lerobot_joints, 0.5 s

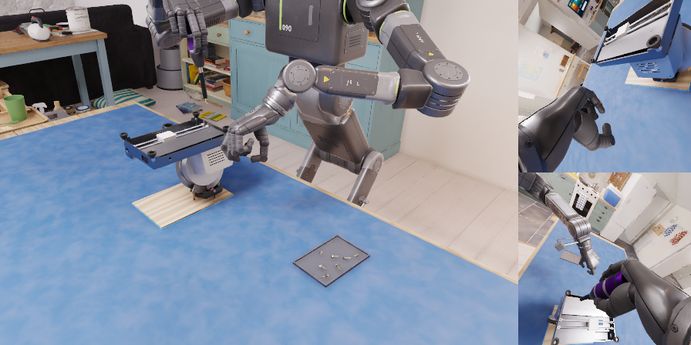R joints 72 20 -44 98 81 -85 -2, 455 15 397, -1 17 -99, 34 93 15, 28, tips 17 27 124, 24 70 125, 7 70 125, -10 43 56, -22 42 51. L joints 48 56 -56 112 47 -57 11, 497 223 181, 21 15 -97, -78 62 -8, 12, tips 17 -27 107, 18 -63 108, 7 -43 74, -10 -40 66, -21 -40 59. Torso joints 346. Base. Camera 1058 834 621, -62 -62 -49, -71 70 0
{"right_j1.pos": 72.1, "right_j2.pos": 20.1, "right_j3.pos": -43.7, "right_j4.pos": 98.0, "right_j5.pos": 80.5, "right_j6.pos": -84.7, "right_j7.pos": -2.3, "right_grip.pos": 29, "right_thumb_x.pos": 16.9, "right_thumb_y.pos": 26.6, "right_thumb_z.pos": 124.5, "right_index_x.pos": 23.5, "right_index_y.pos": 70.2, "right_index_z.pos": 124.5, "right_middle_x.pos": 6.8, "right_middle_y.pos": 69.7, "right_middle_z.pos": 124.7, "right_ring_x.pos": -10.0, "right_ring_y.pos": 43.0, "right_ring_z.pos": 55.8, "right_little_x.pos": -21.8, "right_little_y.pos": 41.7, "right_little_z.pos": 50.7, "left_j1.pos": 48.5, "left_j2.pos": 55.6, "left_j3.pos": -56.0, "left_j4.pos": 112.3, "left_j5.pos": 46.9, "left_j6.pos": -57.3, "left_j7.pos": 11.0, "left_grip.pos": 12, "left_thumb_x.pos": 16.9, "left_thumb_y.pos": -26.8, "left_thumb_z.pos": 106.6, "left_index_x.pos": 17.6, "left_index_y.pos": -63.3, "left_index_z.pos": 108.1, "left_middle_x.pos": 6.7, "left_middle_y.pos": -43.4, "left_middle_z.pos": 74.2, "left_ring_x.pos": -10.0, "left_ring_y.pos": -40.3, "left_ring_z.pos": 65.9, "left_little_x.pos": -21.4, "left_little_y.pos": -39.6, "left_little_z.pos": 59.2, "t1.pos": 346.2, "forward.pos": 0.0, "left.pos": 0.0, "turn_left.pos": 0.0}

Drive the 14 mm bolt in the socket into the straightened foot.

{"right_j1.pos": 72.5, "right_j2.pos": 17.5, "right_j3.pos": -45.7, "right_j4.pos": 99.7, "right_j5.pos": 77.1, "right_j6.pos": -83.5, "right_j7.pos": 1.3, "right_grip.pos": 14, "right_thumb_x.pos": 19.4, "right_thumb_y.pos": 58.8, "right_thumb_z.pos": 111.4, "right_index_x.pos": 21.4, "right_index_y.pos": 53.2, "right_index_z.pos": 118.9, "right_middle_x.pos": 6.4, "right_middle_y.pos": 54.5, "right_middle_z.pos": 118.7, "right_ring_x.pos": -10.2, "right_ring_y.pos": 43.2, "right_ring_z.pos": 56.4, "right_little_x.pos": -21.3, "right_little_y.pos": 41.4, "right_little_z.pos": 50.8, "left_j1.pos": 34.1, "left_j2.pos": 60.5, "left_j3.pos": -48.0, "left_j4.pos": 107.1, "left_j5.pos": 28.9, "left_j6.pos": -58.7, "left_j7.pos": 46.7, "left_grip.pos": 0, "left_thumb_x.pos": 18.5, "left_thumb_y.pos": -42.7, "left_thumb_z.pos": 100.5, "left_index_x.pos": 21.1, "left_index_y.pos": -46.7, "left_index_z.pos": 99.8, "left_middle_x.pos": 6.7, "left_middle_y.pos": -43.4, "left_middle_z.pos": 71.2, "left_ring_x.pos": -10.0, "left_ring_y.pos": -40.3, "left_ring_z.pos": 62.9, "left_little_x.pos": -20.4, "left_little_y.pos": -39.6, "left_little_z.pos": 56.2, "t1.pos": 346.3, "forward.pos": 0.0, "left.pos": -0.2, "turn_left.pos": 0.0}
